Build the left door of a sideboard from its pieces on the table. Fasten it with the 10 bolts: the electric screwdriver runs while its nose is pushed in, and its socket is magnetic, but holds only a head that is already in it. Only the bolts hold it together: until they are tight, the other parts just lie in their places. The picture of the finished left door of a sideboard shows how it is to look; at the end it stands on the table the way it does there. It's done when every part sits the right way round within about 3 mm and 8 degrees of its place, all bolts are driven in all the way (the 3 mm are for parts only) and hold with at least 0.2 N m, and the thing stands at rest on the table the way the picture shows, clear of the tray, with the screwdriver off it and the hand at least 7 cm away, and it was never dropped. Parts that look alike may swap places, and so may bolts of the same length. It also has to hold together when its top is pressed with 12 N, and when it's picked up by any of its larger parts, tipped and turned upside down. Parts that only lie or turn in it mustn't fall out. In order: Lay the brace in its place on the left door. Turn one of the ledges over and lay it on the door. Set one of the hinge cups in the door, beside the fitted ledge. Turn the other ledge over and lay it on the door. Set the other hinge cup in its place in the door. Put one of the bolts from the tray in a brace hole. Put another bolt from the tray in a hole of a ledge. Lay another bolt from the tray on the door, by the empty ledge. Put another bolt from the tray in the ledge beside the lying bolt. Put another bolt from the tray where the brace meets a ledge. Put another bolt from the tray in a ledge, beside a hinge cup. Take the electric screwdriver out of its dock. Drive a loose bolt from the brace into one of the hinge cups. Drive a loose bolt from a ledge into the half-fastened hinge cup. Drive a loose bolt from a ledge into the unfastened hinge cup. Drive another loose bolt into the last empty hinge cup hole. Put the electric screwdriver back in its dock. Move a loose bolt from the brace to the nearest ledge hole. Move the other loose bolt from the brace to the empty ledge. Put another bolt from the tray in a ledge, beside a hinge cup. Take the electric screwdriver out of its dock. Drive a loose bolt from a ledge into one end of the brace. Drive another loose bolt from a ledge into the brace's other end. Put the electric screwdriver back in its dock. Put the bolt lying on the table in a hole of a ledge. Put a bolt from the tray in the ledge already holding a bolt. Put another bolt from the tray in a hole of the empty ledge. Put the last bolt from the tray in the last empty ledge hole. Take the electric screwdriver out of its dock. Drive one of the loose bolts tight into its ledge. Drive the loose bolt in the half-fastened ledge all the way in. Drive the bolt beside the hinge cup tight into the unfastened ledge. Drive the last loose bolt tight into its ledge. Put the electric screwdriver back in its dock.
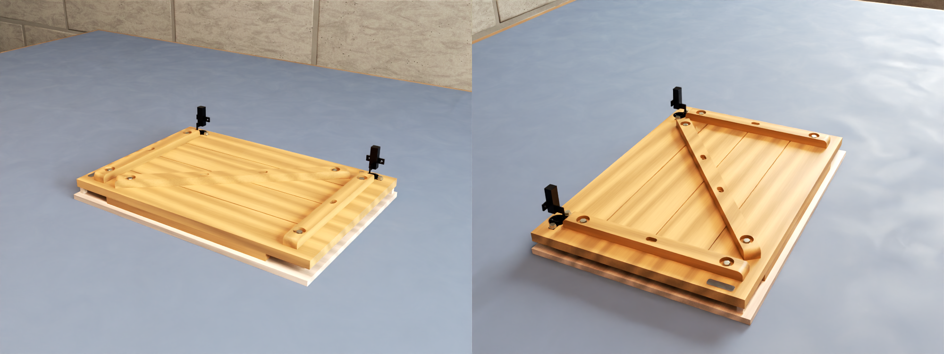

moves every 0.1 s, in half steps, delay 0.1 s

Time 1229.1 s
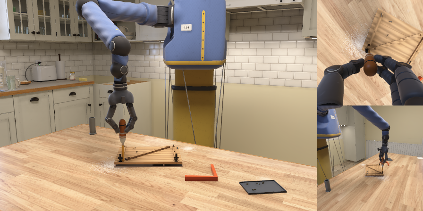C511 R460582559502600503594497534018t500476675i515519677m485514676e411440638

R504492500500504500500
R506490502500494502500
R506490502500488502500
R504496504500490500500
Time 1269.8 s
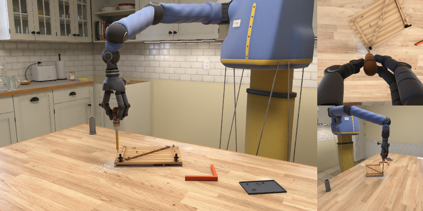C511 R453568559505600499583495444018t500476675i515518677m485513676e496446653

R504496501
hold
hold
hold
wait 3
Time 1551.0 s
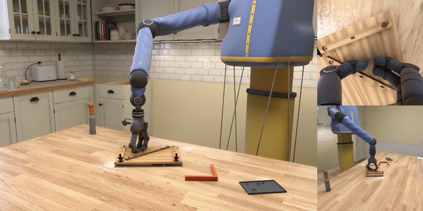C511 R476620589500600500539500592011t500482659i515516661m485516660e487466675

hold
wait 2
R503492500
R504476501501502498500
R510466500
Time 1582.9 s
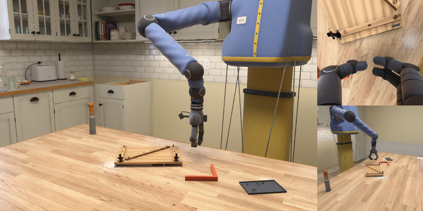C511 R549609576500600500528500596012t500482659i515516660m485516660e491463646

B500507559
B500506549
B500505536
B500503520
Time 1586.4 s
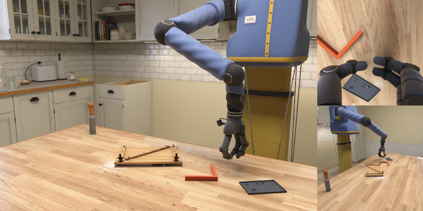C511 R580610541500600501581500559012t500482659i515516660m485516660e512474608

R506506471500564500500
R505506469500564500500
R504506467498564501500
R504506467498564501500e522526494
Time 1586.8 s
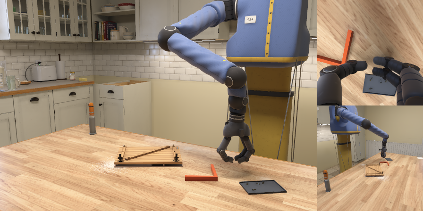C511 R580612534500600501599500513012t500482659i515516660m485516660e516481608

R503508470498564501500
R505508469498564501500
R506506468500564500500
R506506466500564500500
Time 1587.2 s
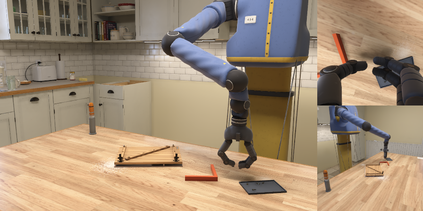C511 R580614528500600500595500470012t500482659i515516660m485516660e520487607

R504506467498564501500
R505508469498564501500
R505508469499564503500e534520488
R505506469499564503500
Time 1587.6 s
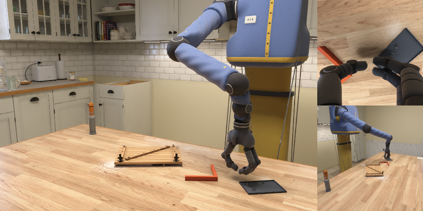C511 R581616520501600501569500428012t500482659i515516660m485516660e527494606

R507506470498564501500
R504508471500560500500
R504504476500552500500
R505504482498538501500
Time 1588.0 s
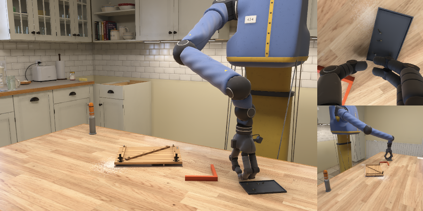C511 R582618513501600501527501404012t500482659i515516660m485516660e534498603

R502502490498524501500
hold
R503496501
hold
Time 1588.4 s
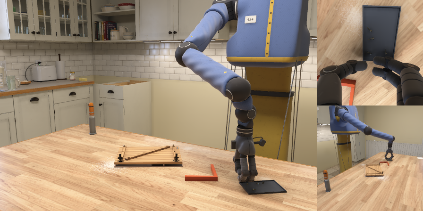C511 R582619511501600501507501400012t500482659i515516660m485516660e537500603

hold
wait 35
R503498501
R512504501
R522510500
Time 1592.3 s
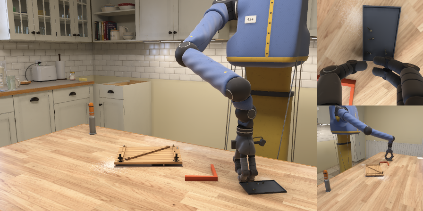C511 R582619511501600500508500400012t500482659i515516660m485516660e537500603

R530514503
R533516504
R525516501499500503500
R515512499
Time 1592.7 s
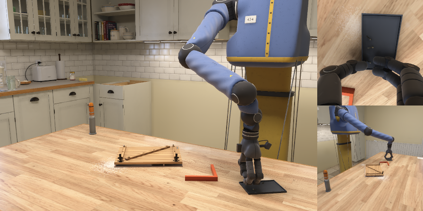C511 R588623511501600501508501400012t500482659i515516660m485516660e541502602

R508506498
hold
hold
hold
hold
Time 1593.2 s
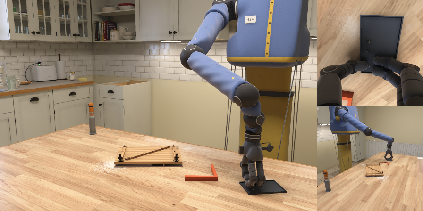C511 R589624511500600500508500400012t500482659i515516660m485516660e543503601

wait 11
R501500502
hold
R499500503
hold
R503500501
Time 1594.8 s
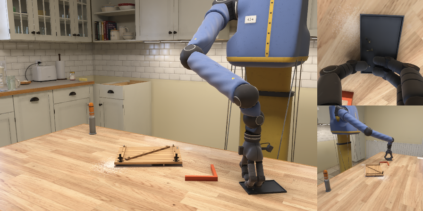C511 R589625511500600500508500400012t500482659i515516660m485516660e542504602

hold
R503502501
hold
R503496501
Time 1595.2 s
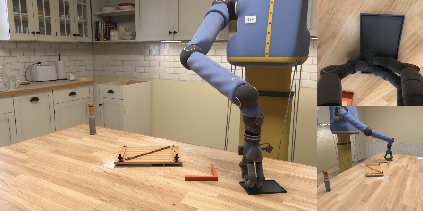C511 R589625511500600500508500400012t500482658i515516660m485516660e543504602

hold
hold
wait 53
R504498503
hold
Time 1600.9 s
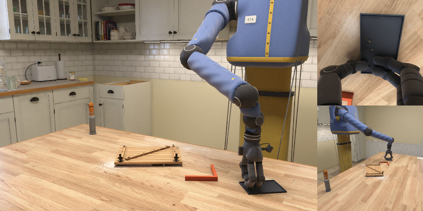C511 R589625511500600500508500400012t500482658i515516660m485516660e543504602

R502496504
hold
hold
hold
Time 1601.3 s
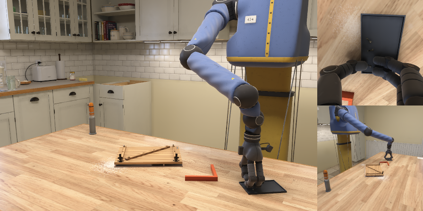C511 R589625511500600500508500400012t500482658i515516660m485516660e542504602

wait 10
Rt500503500i500496500m500497500
Rt500505500i500495500m500495500
Rt500505500i500495500
Rt500504500i500495500m500495500
Rt500504500i500495500m500495500
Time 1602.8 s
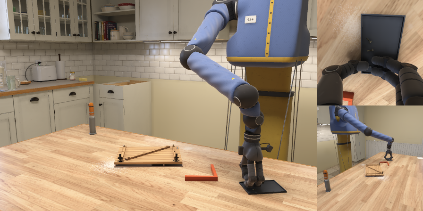C511 R589625511500600500508500400004t500486658i515512660m485513660e542504602

Ri500495500m500495500
Rt500504500
Rt500500499i500499499m500499499
Rt500501498i500499498m500498498
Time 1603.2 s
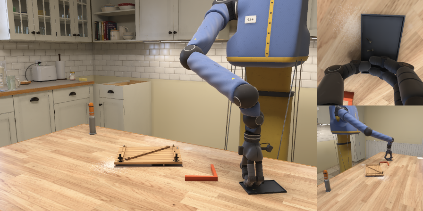C511 R589625511500600500508500400000t500490659i515507660m485508661e542504602

hold
Rt500503499i500498499m500497499
hold
hold
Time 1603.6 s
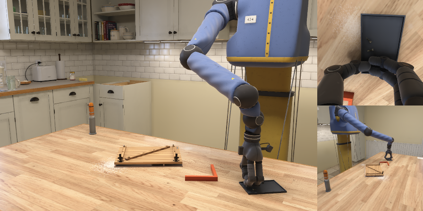C511 R589625511500600500508500400000t500490658i515506659m485508660e542504602

Rm500496498
R503496501t500502499
R502490499t500501499m500497498
R502484499
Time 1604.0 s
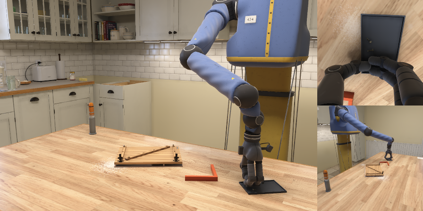C511 R589625511500600500508500400000t500490658i515505659m485509661e542504602

R503480501
R503484501t500501500i500500501m500498499
hold
hold
